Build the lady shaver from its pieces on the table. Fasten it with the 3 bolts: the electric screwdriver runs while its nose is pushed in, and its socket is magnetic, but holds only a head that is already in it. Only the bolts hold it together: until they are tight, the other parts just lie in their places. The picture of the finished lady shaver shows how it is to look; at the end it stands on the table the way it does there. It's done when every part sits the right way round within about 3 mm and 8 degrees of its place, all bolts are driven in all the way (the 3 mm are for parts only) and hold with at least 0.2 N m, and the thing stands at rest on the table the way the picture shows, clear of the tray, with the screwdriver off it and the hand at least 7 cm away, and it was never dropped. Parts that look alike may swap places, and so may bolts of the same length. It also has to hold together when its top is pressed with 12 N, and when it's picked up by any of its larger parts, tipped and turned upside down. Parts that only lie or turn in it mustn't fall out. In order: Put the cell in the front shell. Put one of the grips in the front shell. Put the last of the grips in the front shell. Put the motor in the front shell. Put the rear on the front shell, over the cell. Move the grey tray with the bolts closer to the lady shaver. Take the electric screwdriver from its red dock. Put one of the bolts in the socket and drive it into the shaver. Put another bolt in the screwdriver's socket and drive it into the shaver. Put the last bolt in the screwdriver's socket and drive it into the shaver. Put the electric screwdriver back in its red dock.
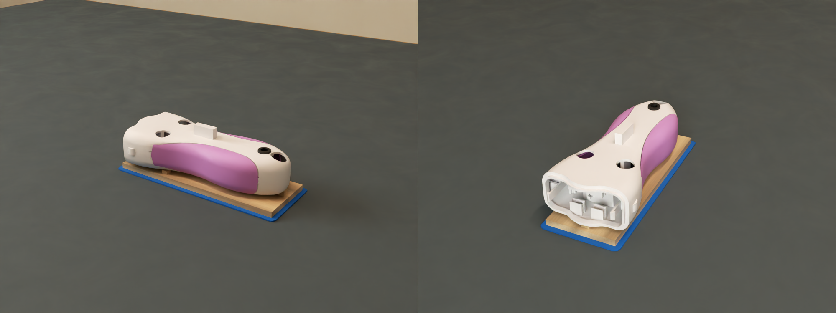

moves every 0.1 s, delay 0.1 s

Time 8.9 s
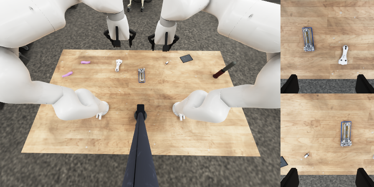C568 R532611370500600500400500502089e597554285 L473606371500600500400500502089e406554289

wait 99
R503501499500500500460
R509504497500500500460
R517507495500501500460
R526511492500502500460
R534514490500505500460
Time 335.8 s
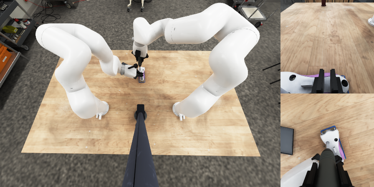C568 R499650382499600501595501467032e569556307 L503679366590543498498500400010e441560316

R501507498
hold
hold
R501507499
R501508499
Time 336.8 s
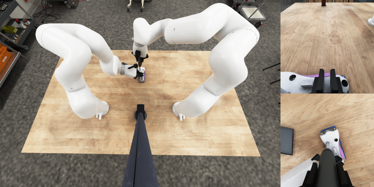C568 R499650382499600501595501467032e568556307 L503679366590543498498500400010e441560316

R501507498
hold
hold
hold
R501507499
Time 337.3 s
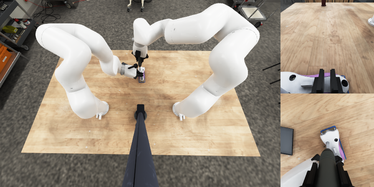C568 R499651382499600501595501467032e568556307 L503679366590543498498500400010e441560316

hold
R501507499
R501507498
hold
R501507498
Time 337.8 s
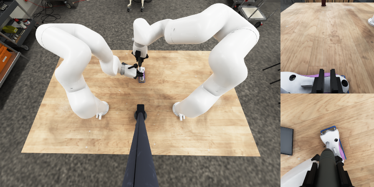C568 R499651382499600501595501467032e568556307 L503679366590543498498500400010e441560316

hold
hold
R501508499
hold
hold
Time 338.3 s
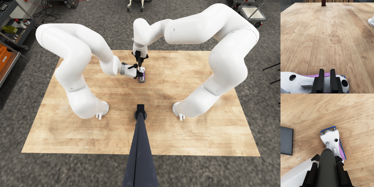C568 R499651382499600500595501468032e568556307 L503679366590543498498500400010e441560316

R501507498
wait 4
L500502499
L499503498
R501505499 L499504498
R501504499
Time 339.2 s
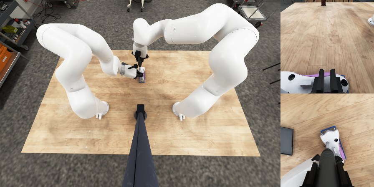C568 R499651382499600501595501467032e568556307 L503679366590543498498500400010e442560316

R500502500
R500500500
R500496500
R500493499
R499487500
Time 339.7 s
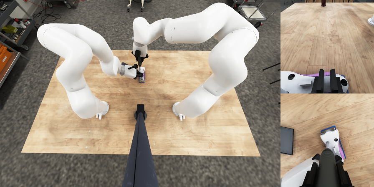C568 R499650382499600501595501467032e569556306 L503679366591542498498500400010e442560316

R498481501
R499487501
R500495500
hold
hold
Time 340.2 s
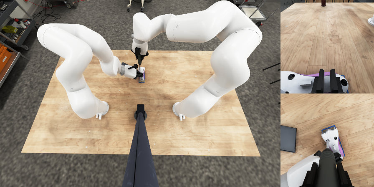C568 R499644383499600501595501467032e569555306 L503679366591542498498500400010e442560316

hold
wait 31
R501494499 L497499500
R501488499 L493495500
R504477499500500502500 L488490501500500502500
R511471498500500505500 L487485503500500504500
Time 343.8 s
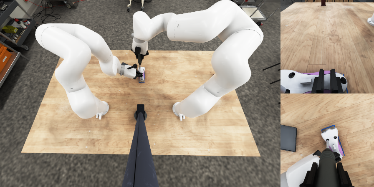C568 R499641382499600501595502468032e571555304 L500678366590543498498500400010e438559314

R522468497501500509500 L489489503498500512500
R533471493501500513500 L492495505497499520500
R540476492501501516500 L495498507497499524500
R544480490501501517500 L496500507497498527500
R545482489501500517500 L498500508498498526500
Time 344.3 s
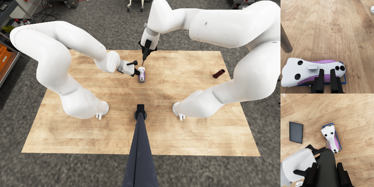C568 R515626379476597503592523467032e588553285 L495675368573568496500495400010e428554306

R546483490502500516500 L499499509499498524500
R548483491501500514500 L499500508500497522500
R546485492500500512500e525513472 L499501507500497521500
R543486493501500509500 L499502506499498521500
R535488494500500506500 L498502506499497521500
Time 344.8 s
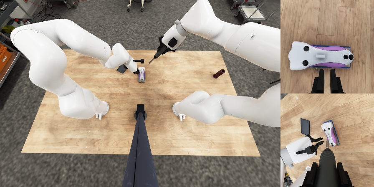C568 R540617374451587506582548468032e603559267 L494675372538593497507494400010e430555305

R524491494 L497504504499497524500
R518492496500500501500 L497503506500497526500
R509495498500500500500 L495505507500497524500
L496507507500497521500e533511503
R500499500 L499512505500498514500
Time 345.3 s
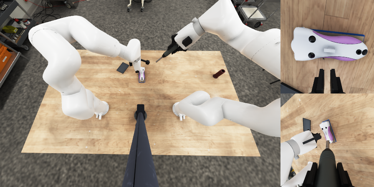C568 R550613371448585506580551468032e604562263 L492677376495600497515498401010e443559307

L500518502
L499518501
L501514499
L501509499
R500499500
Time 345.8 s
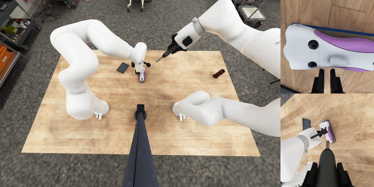C568 R550613371448585506580551468032e604562263 L492685376486599497516500401010e451562309

hold
hold
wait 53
L499502500
L498505500500500501500
L498508500
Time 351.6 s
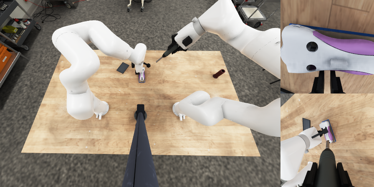C568 R550613371448585506580551468032e604562263 L492686376487599497516500401010e451562309

L499509500
L499508500
L499507499
L499504500
hold
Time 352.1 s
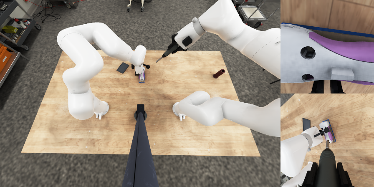C568 R550613371448585506580551468032e604562263 L491690376486599497516500401010e453564310

hold
L499501500500500500490
hold
hold
hold
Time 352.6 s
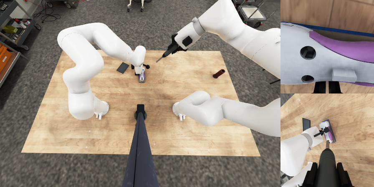C568 R550613371448585506580551468032e604562263 L491690376486599497516500401003e453564310

hold
hold
hold
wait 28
L500496500
L498491500
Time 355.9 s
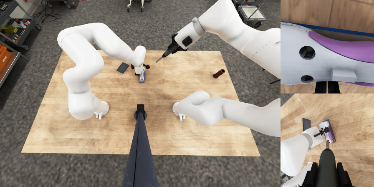C568 R550613371448585506580551468032e604562263 L491690376486599497516500401002e453563310

L497484501
L496479499
R495499501 L495475498500501496500
R488500501 L493472500499503491500
R478500501 L489473501498505484500
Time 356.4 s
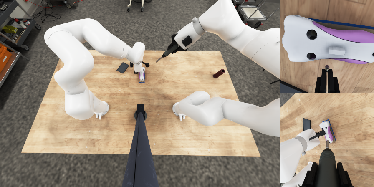C568 R549613372448585506580551468032e604561263 L489680376490600498515499401002e440557307

R470500501 L489478499498507476500
R458498500 L486484499499508473500
R451495499 L486486499500508474500
R448495499 L486488498501507476500
R446497500 L485488499502507476500
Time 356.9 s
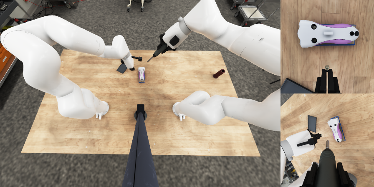C568 R528613372448585506580551468032e600557270 L482669375533594494499494400002e419553302

R450505500e490493521 L485487500502506478500e472501495
R455512500 L486487500501505482500
R463518500 L487488500501504487500
R474519501501500501500 L490490500501502493500
R484516501 L493493501500501497500
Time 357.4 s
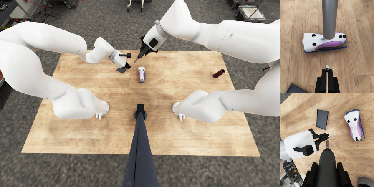C568 R503618372448585506580551468032e593554281 L474662375562578493489500401002e406554299

R491514501
R496508501 L500499500500500500500
hold
L500500500
hold
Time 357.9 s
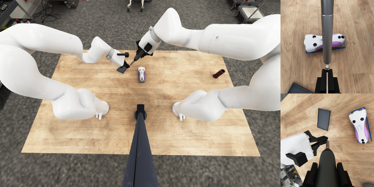C568 R500623372448585506580551469032e591554283 L473661375563578493489500401002e405554299

hold
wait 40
L501498500
L503496500
L504494500499501500500
L504494500
